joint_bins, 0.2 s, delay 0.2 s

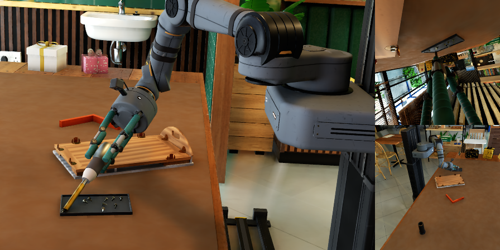R joints -38 95 76 78 21 93 -34, 516 -14 79, 35 81 -47, -90 14 -42, 37. Torso joints 761. Base. Camera 337 1227 528, -1 -96 -28, -100 -1 6

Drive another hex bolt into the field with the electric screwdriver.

131 128 130 120 121 135 128 39 129 128 128 128
